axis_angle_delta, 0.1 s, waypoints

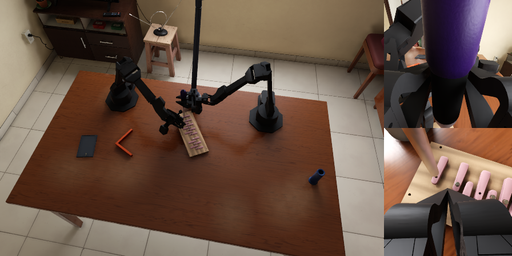R 181 -40 29, -47 34 -82, 59 81 0, 0. L 152 -64 187, 16 -99 1, -99 -16 0, 29. Camera 1114 200 1395, -54 -10 -83, -18 98 -1

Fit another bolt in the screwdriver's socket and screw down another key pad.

right position: 0.0 0.0 0.0; rotation: -0.61 -0.63 0.47 0.1
left position: -0.2 0.1 -0.1; rotation: 0.98 -0.05 -0.20 0.6; gripper: 2.0
